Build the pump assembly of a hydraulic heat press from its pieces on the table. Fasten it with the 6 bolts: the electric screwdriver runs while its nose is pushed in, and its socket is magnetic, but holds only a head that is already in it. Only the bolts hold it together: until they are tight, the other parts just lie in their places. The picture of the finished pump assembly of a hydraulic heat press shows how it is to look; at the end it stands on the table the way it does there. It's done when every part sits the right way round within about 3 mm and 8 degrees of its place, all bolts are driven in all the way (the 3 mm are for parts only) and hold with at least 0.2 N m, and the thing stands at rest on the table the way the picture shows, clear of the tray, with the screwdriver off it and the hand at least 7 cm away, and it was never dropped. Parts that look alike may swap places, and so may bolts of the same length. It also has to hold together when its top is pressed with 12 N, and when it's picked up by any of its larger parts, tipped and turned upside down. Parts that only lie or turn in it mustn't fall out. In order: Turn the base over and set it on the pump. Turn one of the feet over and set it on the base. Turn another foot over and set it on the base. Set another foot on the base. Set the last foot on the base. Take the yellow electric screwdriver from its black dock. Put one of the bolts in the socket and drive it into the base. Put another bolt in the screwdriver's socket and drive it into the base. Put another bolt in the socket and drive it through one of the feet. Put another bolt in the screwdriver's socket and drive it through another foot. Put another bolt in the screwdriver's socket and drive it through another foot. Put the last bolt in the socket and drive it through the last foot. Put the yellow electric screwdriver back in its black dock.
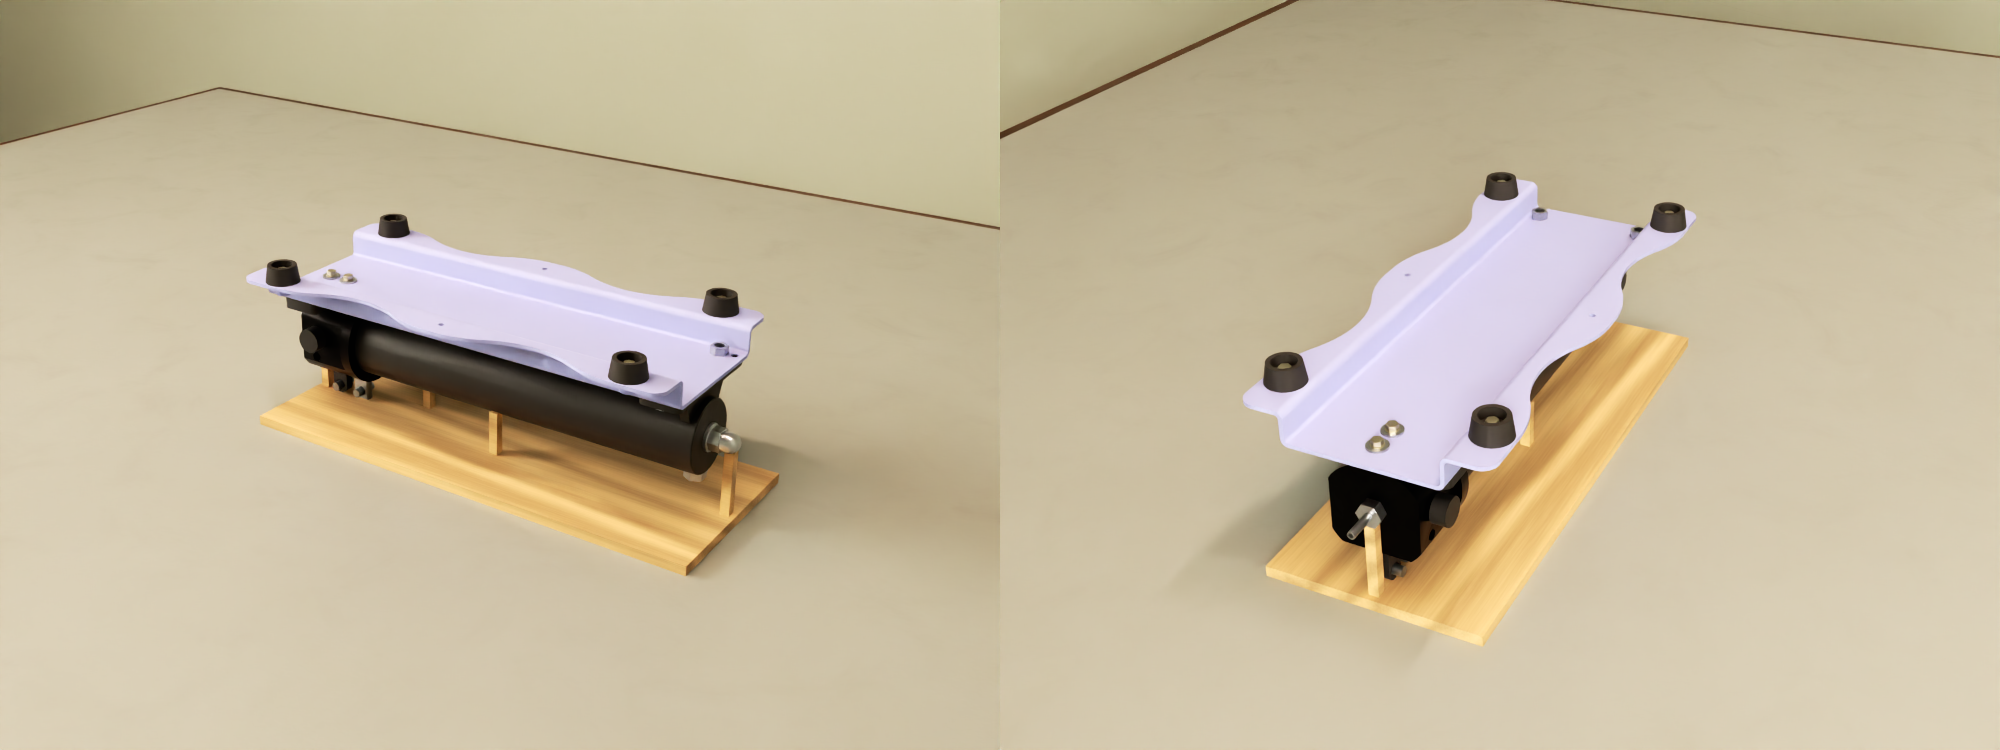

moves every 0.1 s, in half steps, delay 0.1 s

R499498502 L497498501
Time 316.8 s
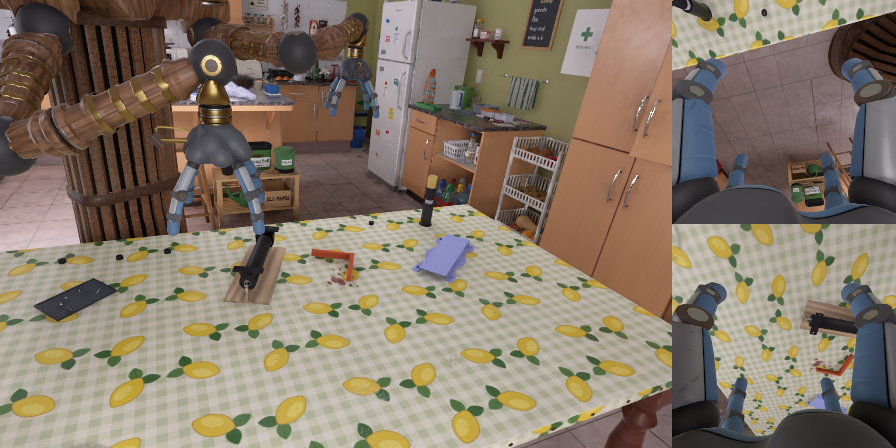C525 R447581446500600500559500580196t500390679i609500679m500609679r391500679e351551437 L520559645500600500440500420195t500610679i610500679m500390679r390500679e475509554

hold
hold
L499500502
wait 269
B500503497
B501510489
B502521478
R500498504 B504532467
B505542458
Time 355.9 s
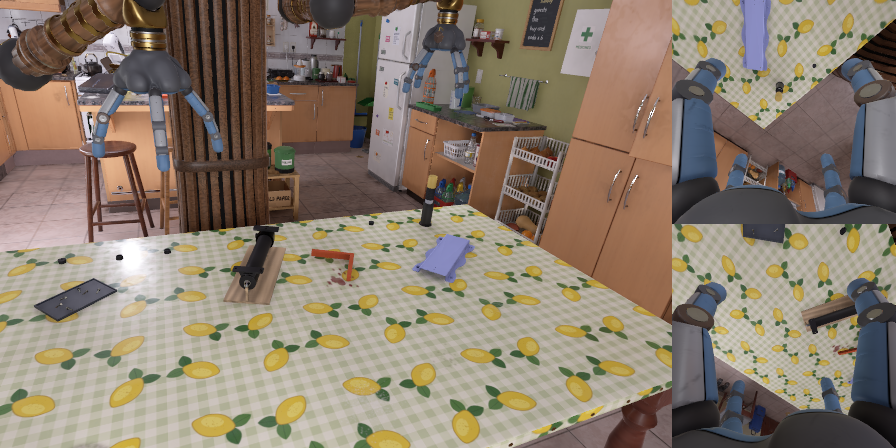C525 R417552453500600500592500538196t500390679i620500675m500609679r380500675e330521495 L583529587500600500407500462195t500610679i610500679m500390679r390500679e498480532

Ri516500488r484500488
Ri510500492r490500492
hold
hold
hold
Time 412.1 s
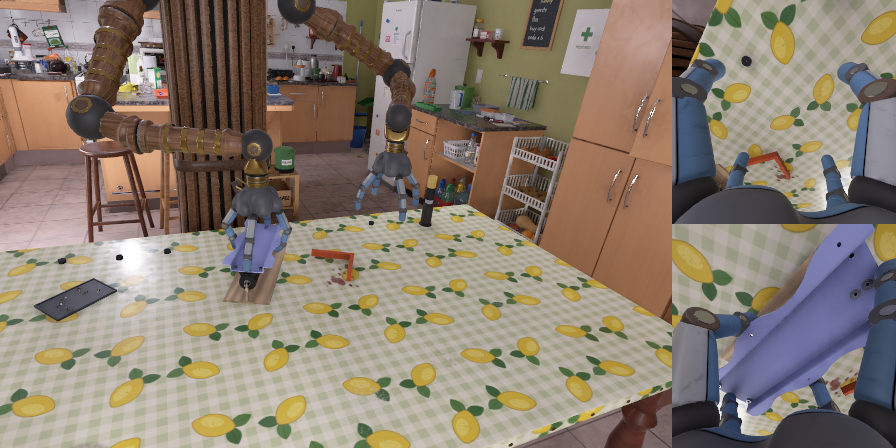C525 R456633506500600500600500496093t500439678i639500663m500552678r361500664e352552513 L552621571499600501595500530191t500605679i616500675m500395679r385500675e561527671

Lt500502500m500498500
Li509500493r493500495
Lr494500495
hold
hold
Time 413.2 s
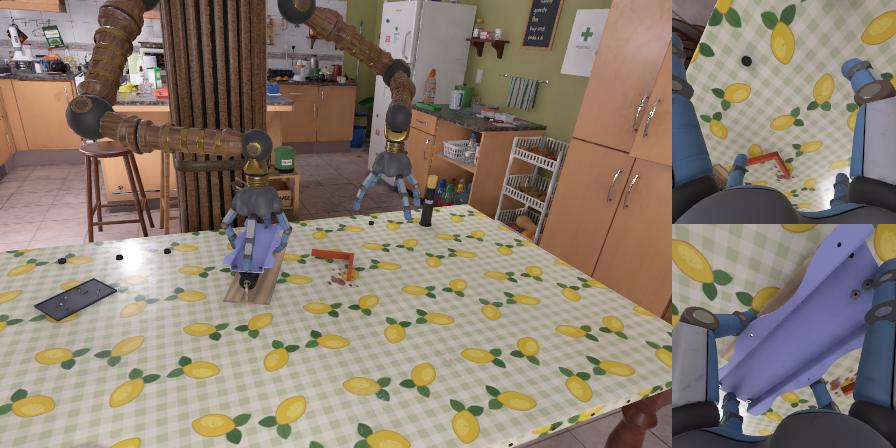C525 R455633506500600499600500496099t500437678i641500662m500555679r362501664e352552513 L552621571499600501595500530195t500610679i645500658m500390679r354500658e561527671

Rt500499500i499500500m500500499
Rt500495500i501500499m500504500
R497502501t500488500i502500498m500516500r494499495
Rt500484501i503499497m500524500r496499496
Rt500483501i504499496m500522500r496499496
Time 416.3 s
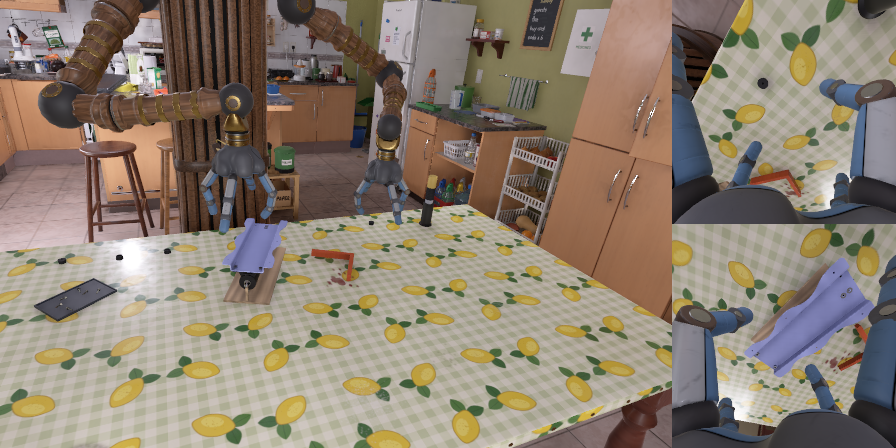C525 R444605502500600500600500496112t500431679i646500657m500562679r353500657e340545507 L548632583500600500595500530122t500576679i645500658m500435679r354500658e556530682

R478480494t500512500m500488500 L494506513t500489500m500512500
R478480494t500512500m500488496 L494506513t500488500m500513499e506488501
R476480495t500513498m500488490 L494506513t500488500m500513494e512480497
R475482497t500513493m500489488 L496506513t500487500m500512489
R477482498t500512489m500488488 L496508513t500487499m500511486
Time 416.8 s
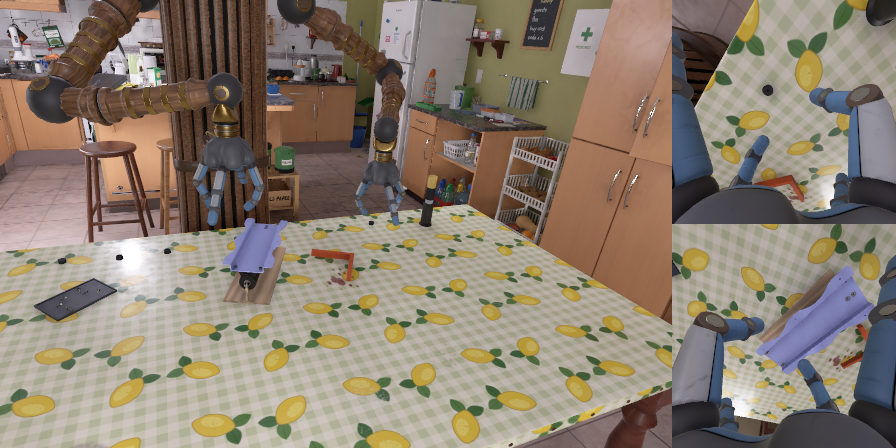C525 R438600501500600500600500496072t500451679i646500657m500542674r353500657e335542506 L547634587501600500595499530085t500559679i645500658m500455677r354500658e556528683

R478482496t500510488m500488493e482476487 L496508513t500487494m500511490e504494500
R476482495t500512491m500489497e481458475 L494508513t500487489m500511495e512484495
R474482494m500494499 L494508513t500490489m500510498e513482495
R476482495t500506498m500496500 L493508514t500489490m500506499e511484496
R476480495t500503500 L492508512t500490494m500503500
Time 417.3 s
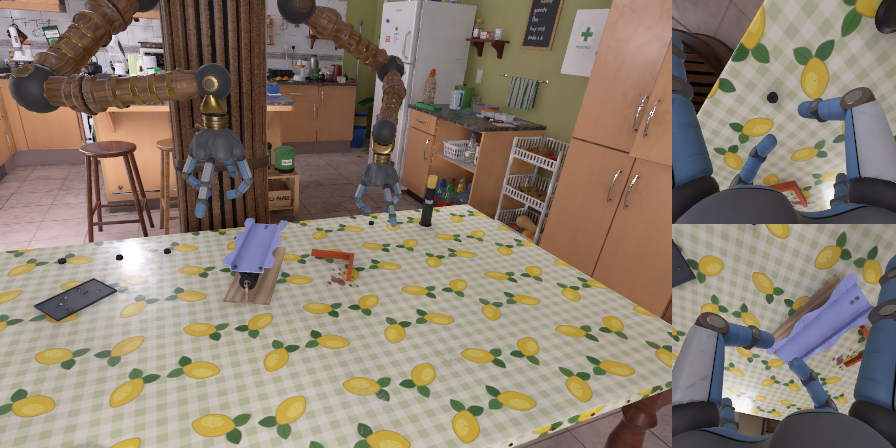C525 R432595499500600499600500496036t500471663i646500657m500526663r353500657e328535504 L546637590501600500595499530045t500538669i645500658m500473663r354500658e558525684

R474480494t500503500 L494508513t500492497
R474482494t500496501m500499499r501500501 L496508513t500495499m500501500
R477480493t500501500m500499500e486482493 L495510515t500496500
R478480494t500503500e484464483 L494514517t500507502m500502499e502494501
R478480494e482452478 L493518519t500498500m500501500e509488495
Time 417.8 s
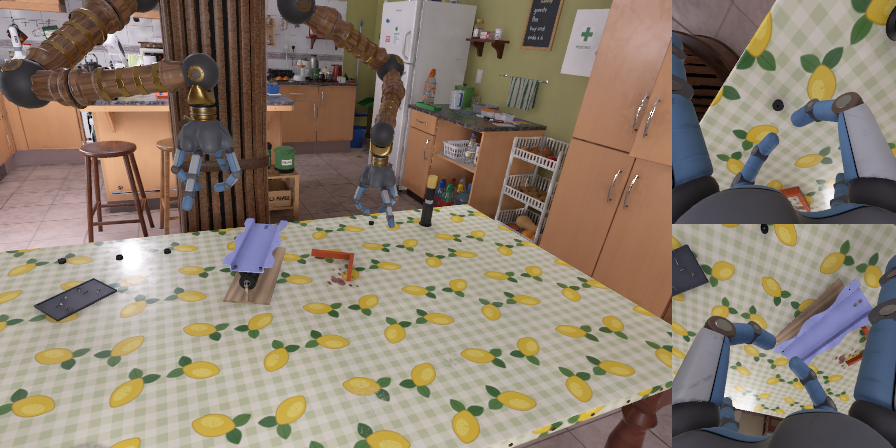C525 R426590497500600500600500496033t500472664i646500657m500524663r354500657e323532503 L545640593500600500595500530030t500526663i645500658m500476663r354500658e557524686

R481482493 L494526517e512488488
R483486494 L493536514
L497532507m500499500
R496496500 L496522503
R497498501 L498510499
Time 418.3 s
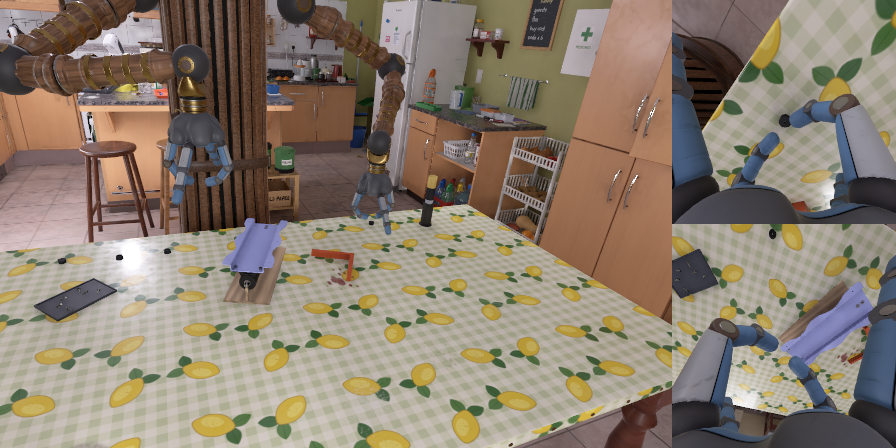C525 R422586495500600500600500496028t500476663i646500657m500523663r354500658e318526501 L544648597500600500595500530028t500524663i645500658m500477663r354500658e558524684

hold
hold
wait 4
L497500501
L497506501
L499512502
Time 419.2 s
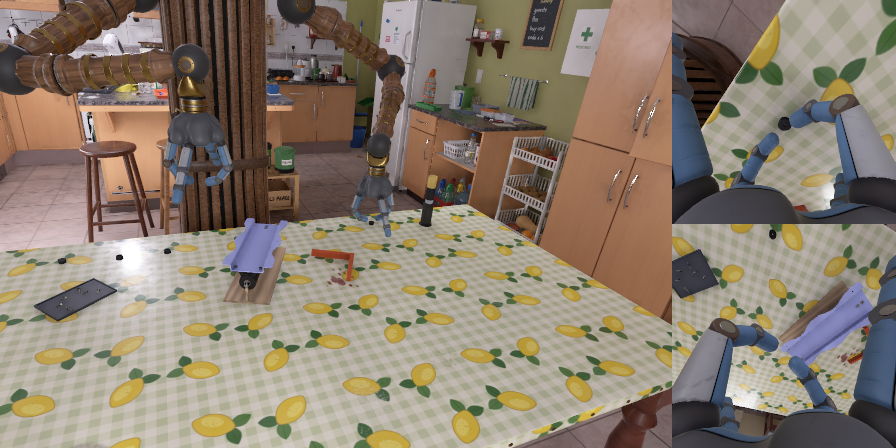C525 R422586495500600500600500496028t500476663i646500657m500523663r354500658e318526501 L544650597500600500595500530029t500524663i645500658m500476663r354500658e558525684

L499514502
L499514502
L497510501
L497504501
Lt500498500m500502500
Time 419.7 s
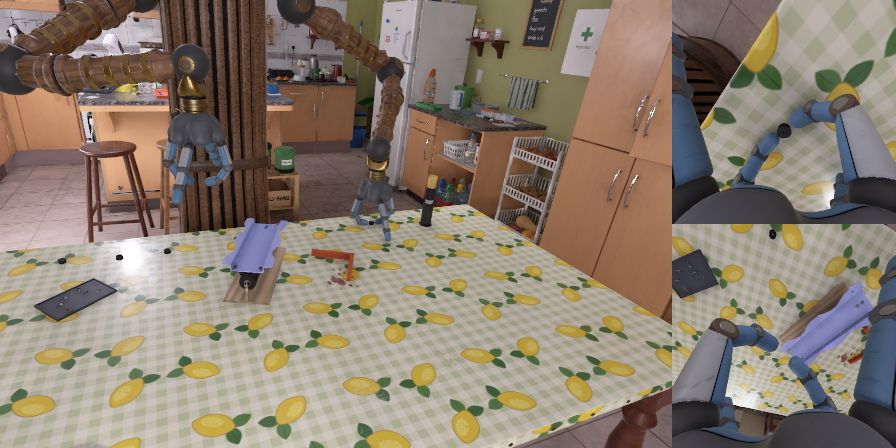C525 R422586495500600500600500496028t500476663i646500657m500523663r354500658e318526501 L544653597500600500595500530028t500524663i645500658m500476662r354500658e557526683

Lt500496500m500504500
L497502501t500496501m500504501
Lt500496501m500504501
Lt500496501m500504501
Lt500498500m500504500
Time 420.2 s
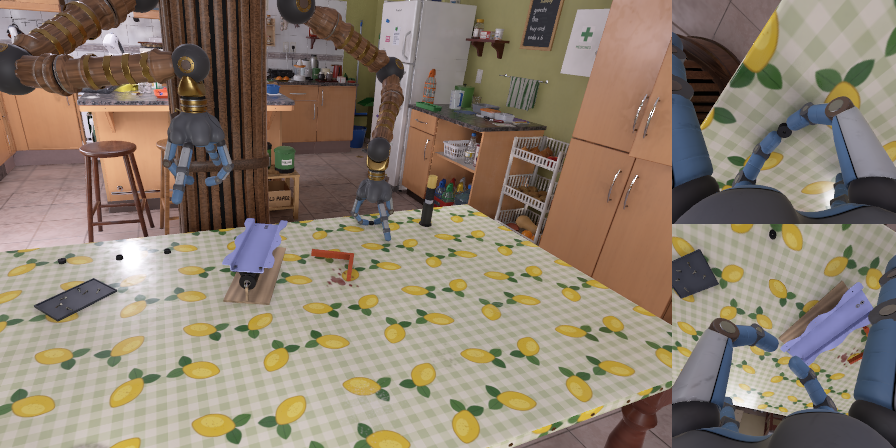C525 R422586495500600500600500496028t500476663i646500657m500523663r354500658e318526501 L544653597500600500595499530018t500518663i645500658m500481663r354500658e557526683

Lt500499499i499500501m500502499r501500502
L499500502i495500505m500502498r505500505
L499494502i493500506r507500506
L499484502t500498499i492500506m500503498
L498478499i496500503
L498480499i495500504r504500503
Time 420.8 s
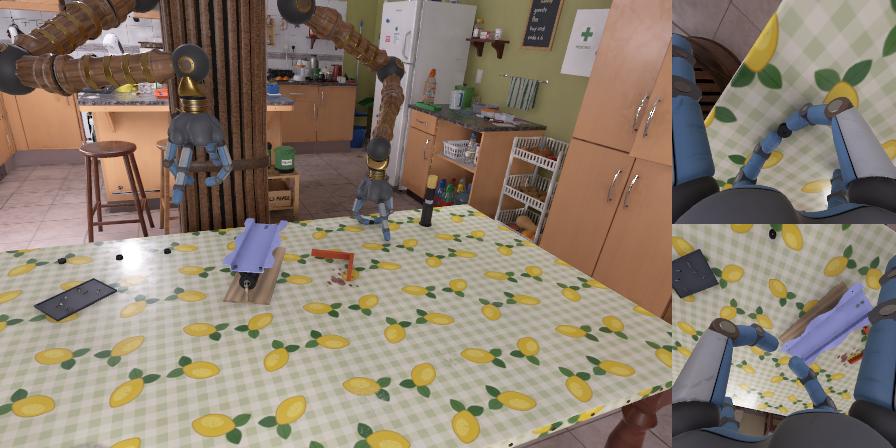C525 R422586495500600500600500496028t500476663i646500657m500523663r354500658e318526501 L544652597500600500595500530017t500518663i638500664m500481662r361500663e557526683

L497486501i495500504r505500504
Li496500503
L499496502
Lr501500500
Lr499500499
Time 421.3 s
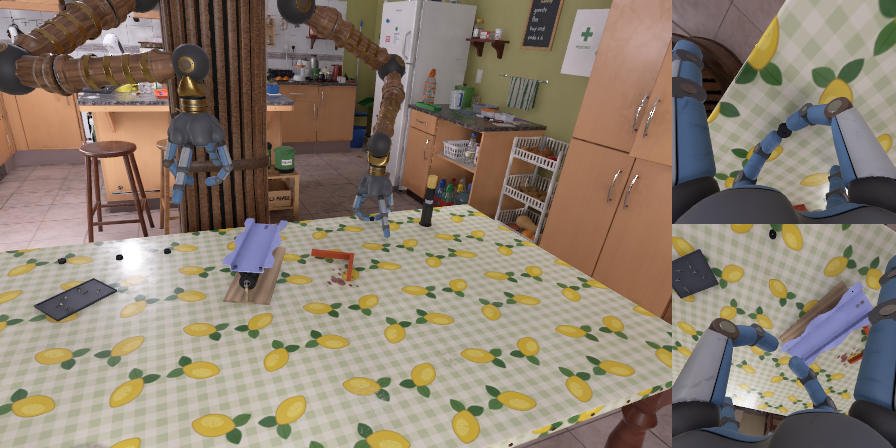C525 R422586495500600500600500496028t500476663i646500657m500523663r354500658e318526501 L544649597500600500595500530017t500518663i633500668m500481662r366500667e558524684

Lr501500500
Lr502500501
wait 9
R499498502502500496500 L497490501
R503498504503502493500 L497480501499502502500m500502499
R510498507504506487500 L490466493497502505500
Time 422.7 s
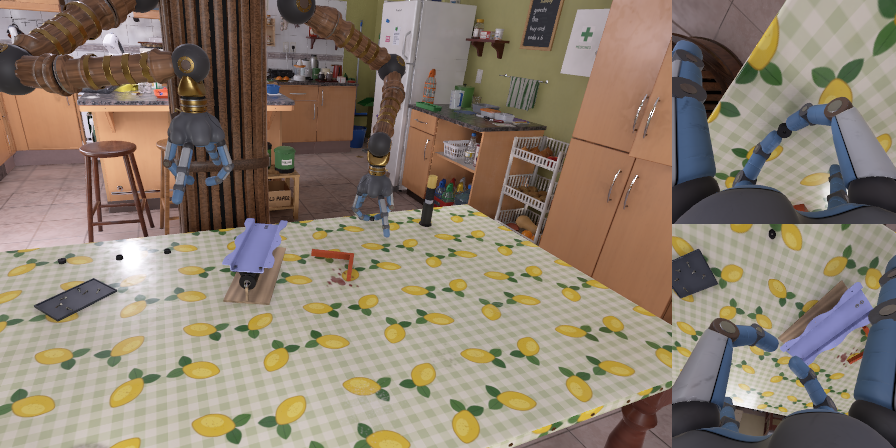C525 R422586495501600500600499496028t500476663i646500657m500523663r354500658e318526501 L544649597500600500595500530017t500518663i633500668m500481662r368500668e558523684

R517500511507508481500e483524521 L478454481495504511500
R523502513512510475500 L467450466490506520500
R526502515515512469500 L455452451488508530500
R526500515515514469500 L450454442486510533500
R526498515515514469500 L451456441483510534500
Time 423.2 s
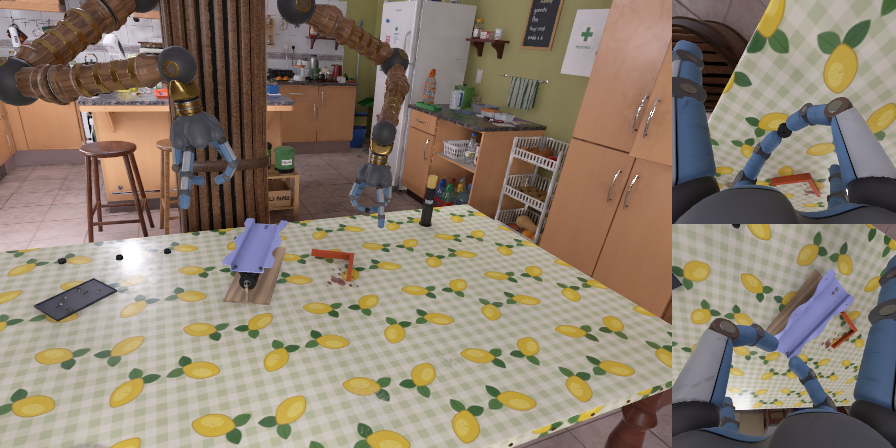C525 R429586498520597509597481486028t500476663i646500657m500523663r354500658e313535509 L537637589485599494596516525017t500518663i633500668m500481662r368500668e561518684

R529502514518512468500 L450458442482510533500
R531504515518512468500 L450458442482508533500
R531504515519512469500 L449458440482508533500
R531502515519510469500e498548555 L448460437482508533500
R531502513518510471500 L448460437480508532500
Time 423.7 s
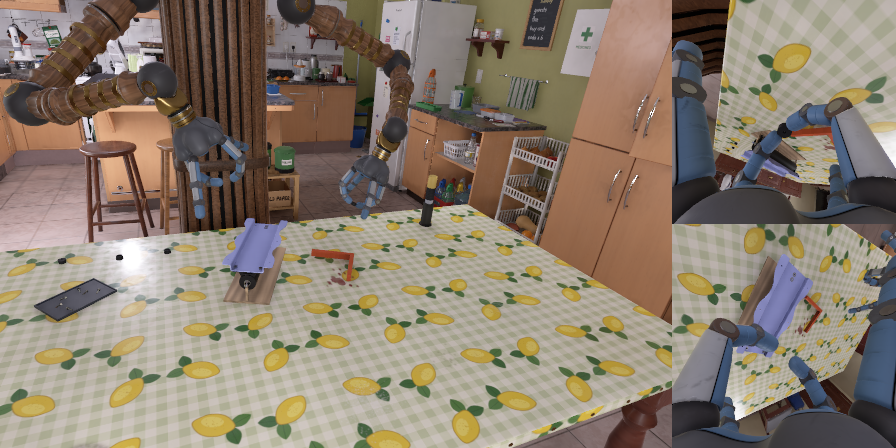C525 R439587503549585520586458469028t500476663i646500657m500523663r354500658e309550524 L523625572455588481588547511017t500518663i633500668m500481662r368500668e562521680

R531502513520512472500 L447458439480508532500
R532502516521510470500 L448456442480506532500
R532500516521508470500 L449454444478506532500
R531500515521508470500 L447454443479506530500
R530502517523508471500 L444454442479506530500
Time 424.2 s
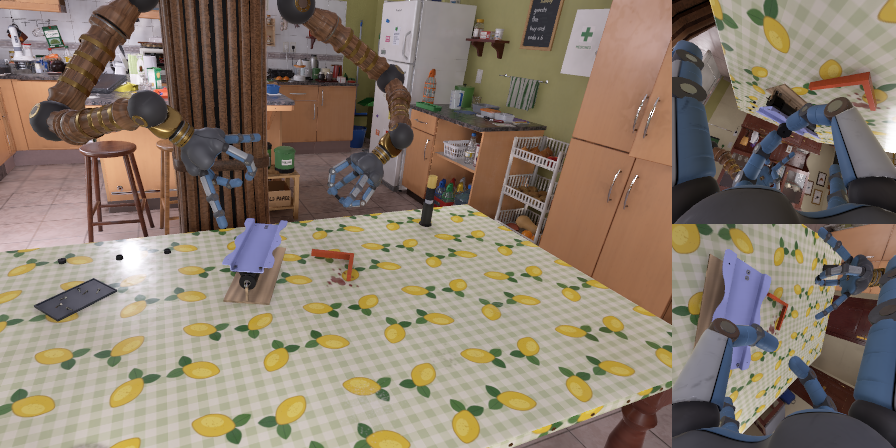C525 R449586507572563530568445452028t500476663i646500657m500523663r354500658e312563540 L508613555430565471570572494017t500518663i633500668m500481662r368500668e556534674

R531504515524508474500 L444454442478504532500
R531504513524508474500 L448454442478504532500e463560462
R531504515523506471500 L449456440479504530500
R532504518523504471500 L448460437477502529500
R532502516524504474500 L447460439476500531500e451560450
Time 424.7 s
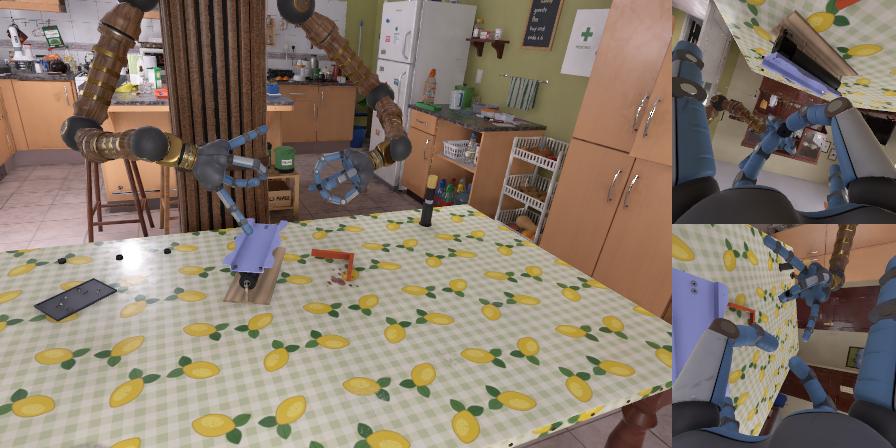C525 R459586511587534536549442435028t500476663i646500657m500523663r354500658e322575556 L493599537414536465546585474017t500518663i633500668m500481662r368500668e547551663

R532500516524504474500 L449460444479500530500
R529500514522502477500 L455464451481500526500
R524500514519500480500 L461468461482500523500
R517500511511500486500 L471478473488500516500
R510502507506502492500 L480488481493498510500e484514479
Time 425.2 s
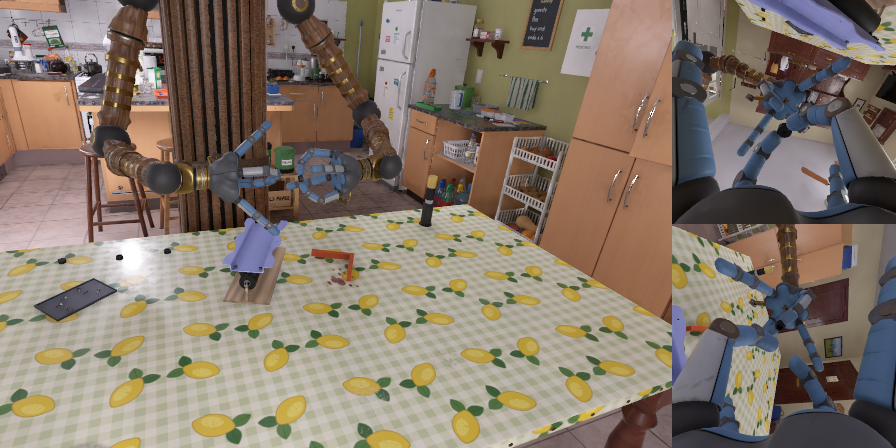C525 R468586514592505538535448422028t500476663i646500657m500523663r354500658e335582567 L481588522408505462523587457017t500518663i633500668m500481662r368500668e534565650

R503500504504502497500 L488494492
R499498502
hold
hold
hold
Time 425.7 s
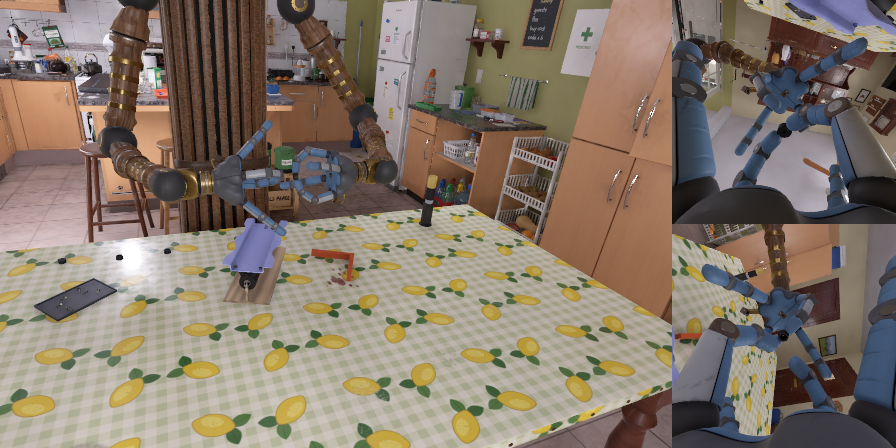C525 R470586515593500537532450420028t500476663i646500657m500523663r354500658e337583569 L478586519408500461519587454017t500518663i633500668m500481662r368500668e532567648

L497498501
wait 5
R502498505e498498490
R511496510
R522496515
R532498518
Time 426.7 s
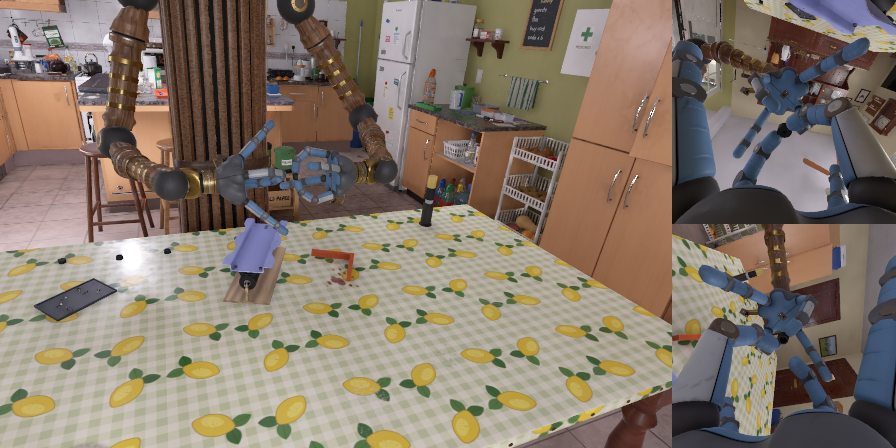C525 R472586516593500537532450420028t500476663i646500657m500523663r354500658e337583568 L478586519408500461519587454017t500518663i633500668m500481662r368500668e532567648

R533500518
R528502516500500500500
R519500511
R512498508
R503496504
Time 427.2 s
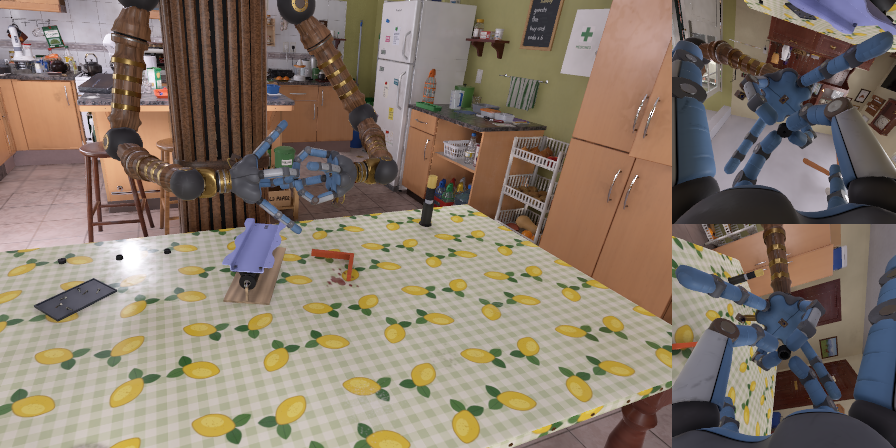C525 R480586520593500538533450420028t500476663i646500657m500523663r354500658e342583568 L478586519408500461519587454017t500518663i633500668m500481662r368500668e532567648

hold
hold
Rt500502500m500499500
Rt500505500m500495500
Rt500505500m500495500
Rt500506500m500495500
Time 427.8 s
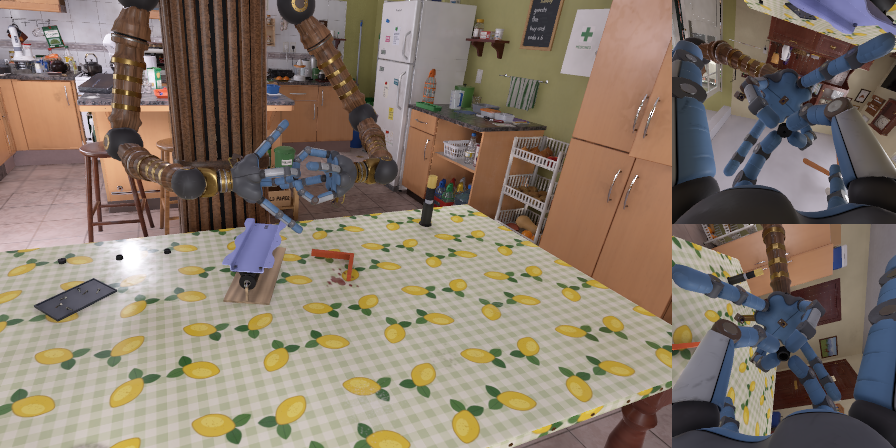C525 R481586520593500537533450420022t500479663i646500657m500521663r354500658e342584568 L478586519408500461519587454017t500518663i633500668m500481662r368500668e532567648

Rt500506500m500495500
Rt500506500m500495500
Rt500501498i499500501m500497497r501500501
Rt500501497i496500503m500496496r504500503 Lm500503499
Ri495500505r505500504
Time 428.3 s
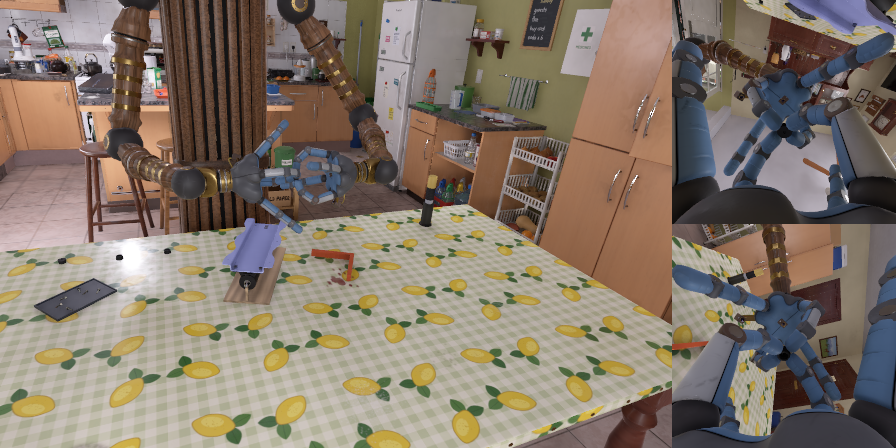C525 R481586520593500537533450420014t500484664i646500658m500518664r355500658e342584568 L479586519408500461519587454017t500518663i633500668m500481662r368500668e532567648

Ri495500505m500497498r506500505 Lm500503498
Ri493500506r508500506
Ri496500503
hold
Rr503500502
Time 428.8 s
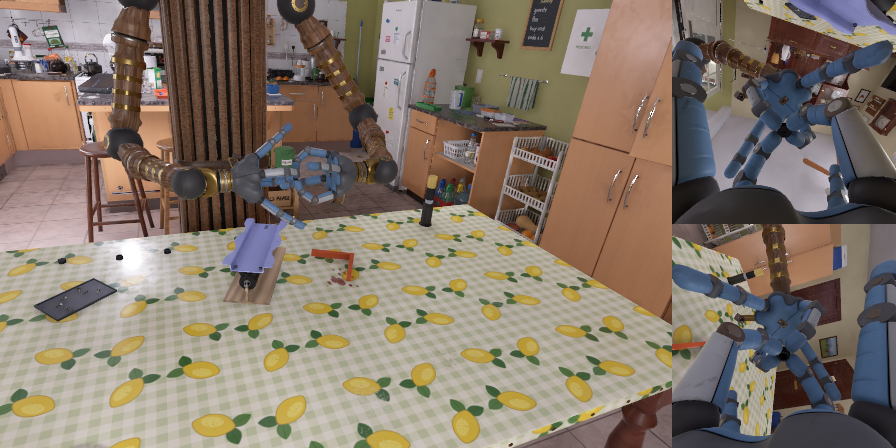C525 R481586520593500537533450420014t500483663i636500666m500517663r365500666e342584568 L478586519408500461519587454017t500518663i633500668m500482662r368500668e532567648

Rr503500502
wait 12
Lm500502499
Lt500499500m500501500
Lt500501500m500499500
hold
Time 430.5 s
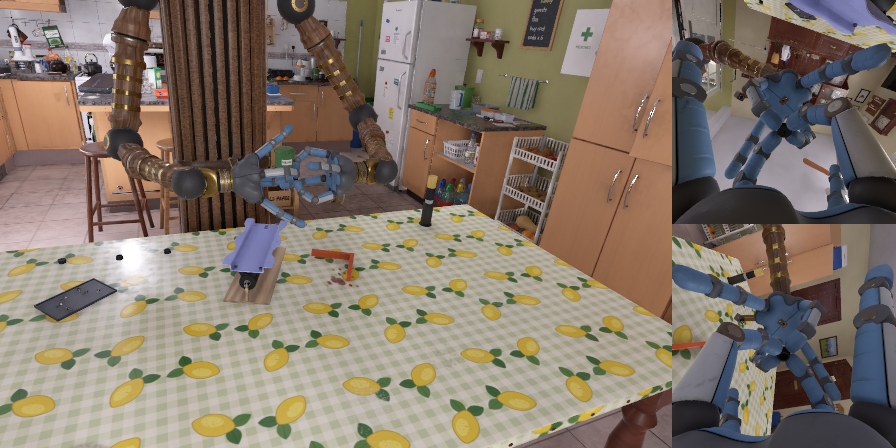C525 R481586520593500537533450420014t500483663i633500668m500517663r368500668e342584568 L478586519408500461519587454018t500518663i633500668m500481663r368500668e532567648

Lt500502500m500498500
Lt500503500m500497500
Lt500504500m500496500
Li505500496r494500496
Li509500493r490500493
Lt500501500i510500492r490500492
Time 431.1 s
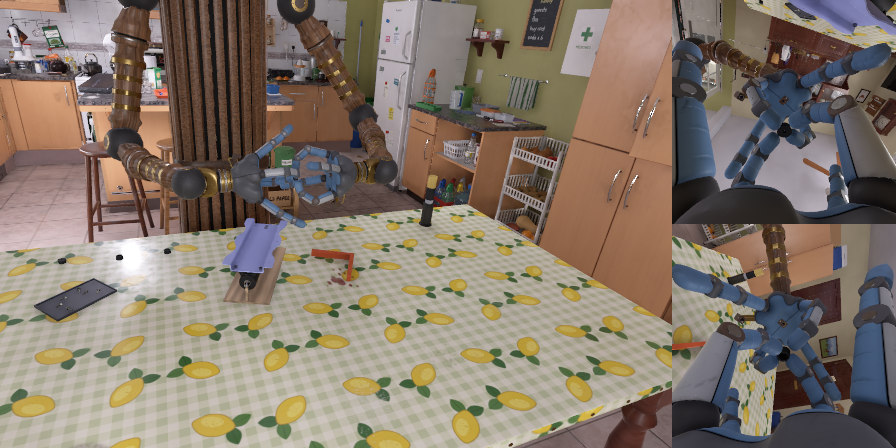C525 R481586520593500537533450420014t500483663i633500668m500517663r368500668e342584568 L478586519408500461519587454026t500523663i634500667m500477663r367500667e532567648

Li508500494r493500494
Li505500496r495500496
hold
L505498504i501500499r499500499
L513500506
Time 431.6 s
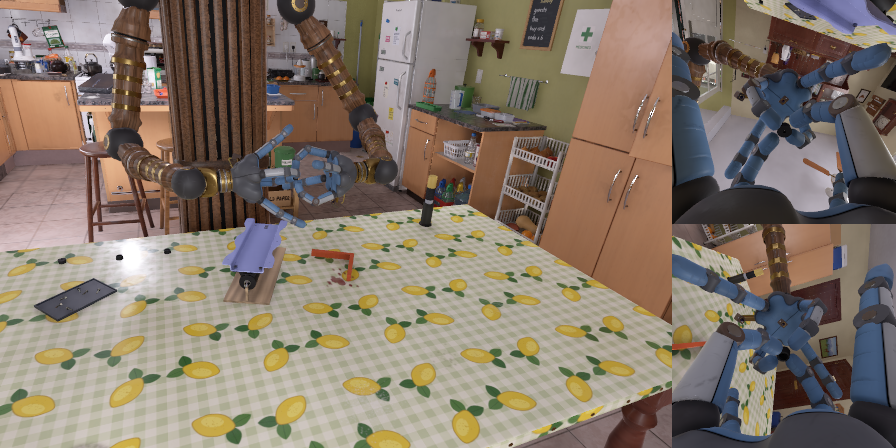C525 R481586520593500537533450420014t500483663i633500668m500517663r368500668e342584568 L478586519408500461519587454028t500524663i646500658m500476663r354500658e532567648

R491498500 L530500512r499500499
R481500498 L546498520i502500498r496500496
R470502497497500507500 L563496526e521484508
R463504502492498516500 L575494530
R463510507490498526500 L579494530e527478504
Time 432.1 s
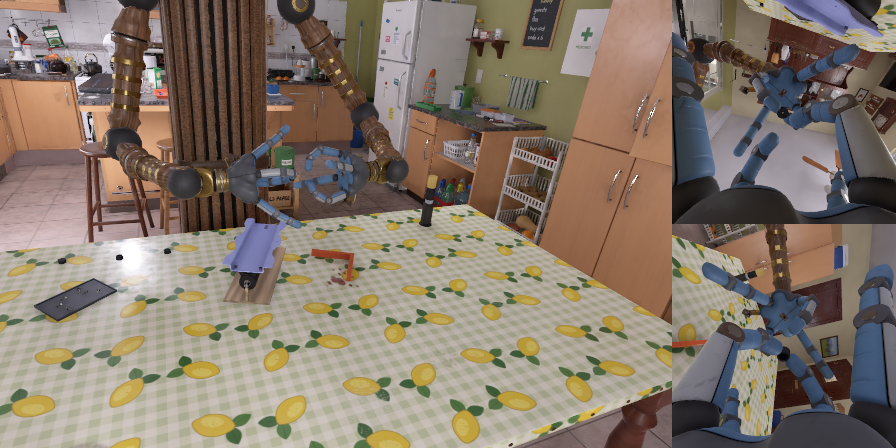C525 R477586519593503537534450420014t500483663i633500668m500517663r368500668e340583569 L489586524408500461519587454028t500524663i644500659m500476663r356500660e534565651

R468514511487500531500 L577494529
R472514513486500533500 L568498529e522480500
R472514516485498535500 L556500527
R472514517485498535500 L540500519
R471516519486500533500 L524500510e512492493
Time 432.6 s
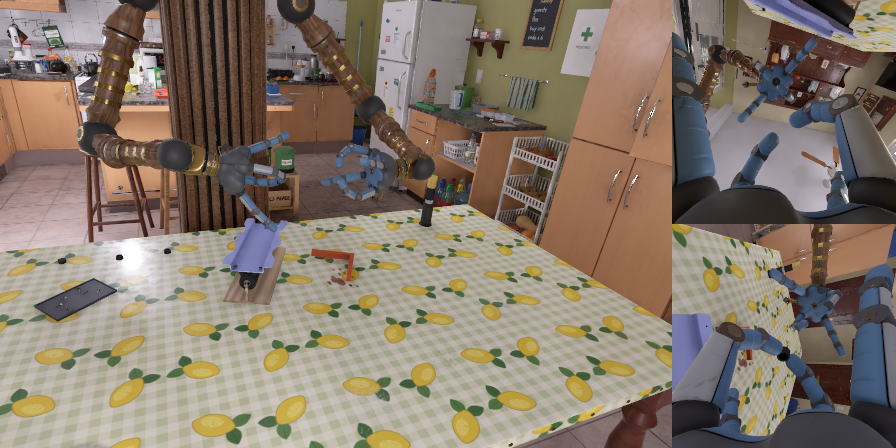C525 R469591522587534535549453427014t500483663i633500668m500517663r368500668e325577560 L510586532408500461520587454028t500524663i644500659m500476663r357500660e540559653

R473518518486500533500 L509500504
R475520519487498536500
R475524519487498536500 L497498501
R476526517485500535500m500497498
R476526517485500535500
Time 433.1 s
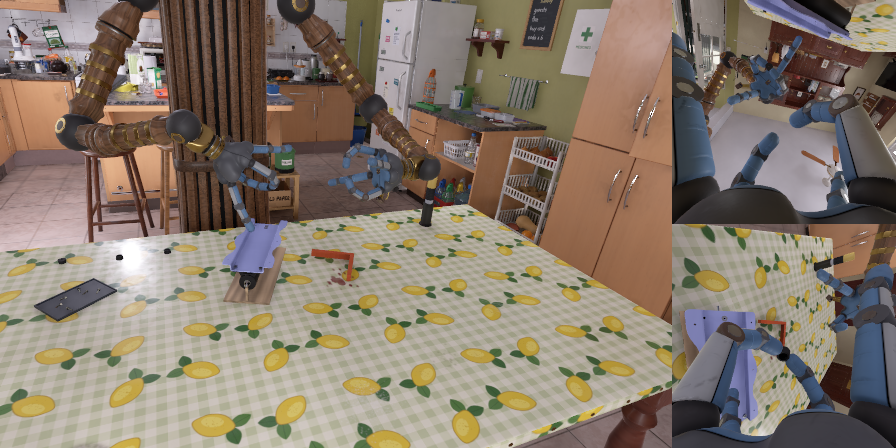C525 R462598527570565529563462433014t500483663i633500668m500517663r368500668e319571549 L514586533408500461519587454028t500524663i644500659m500476663r357500660e541558653

R473526518485498535500
R474528516485498535500
R475530515486500533500
R474532516487500536500
R475532519487500536500
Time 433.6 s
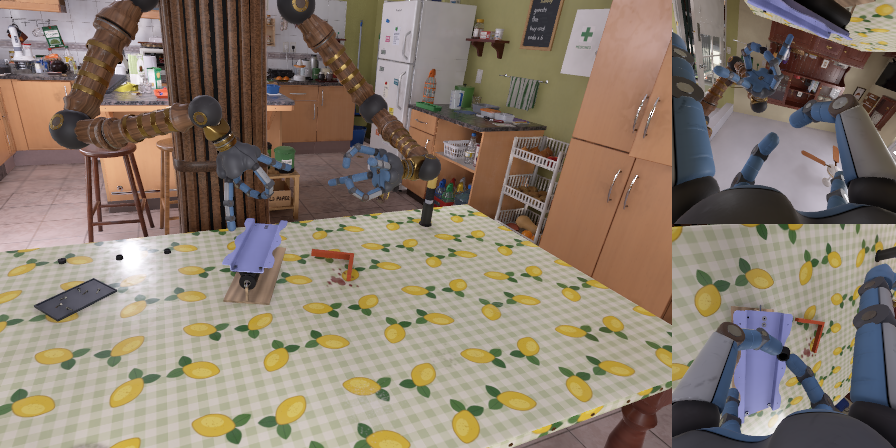C525 R454607530544588518574476437014t500483663i633500668m500517663r368500668e323567539 L514586533408500461519587454028t500524663i644500659m500476663r357500660e541558653

R474532516485500535500
R472532516485500535500
R474534516487498536500e551490465
R476538517488498534500
R483542512490500524500
